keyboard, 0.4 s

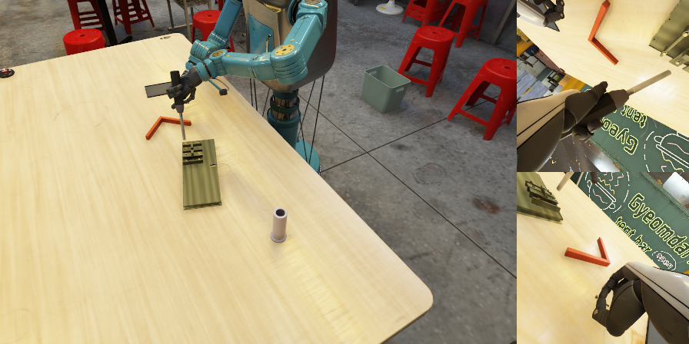R -300 811 1221, 0 100 -5, -78 -3 -62, 0, tips 18 39 106, 20 51 108, 6 45 62. L -297 615 954, -52 4 -85, 77 -42 -49, 0, tips 67 -96 78, 21 -32 71, 5 -29 60. Base. Camera 833, 0 71 71, 100 -1 0

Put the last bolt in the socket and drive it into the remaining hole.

R> a5 r9 s1 k8 q2 l8 L> d4 r33 s2 i9 q5 j4
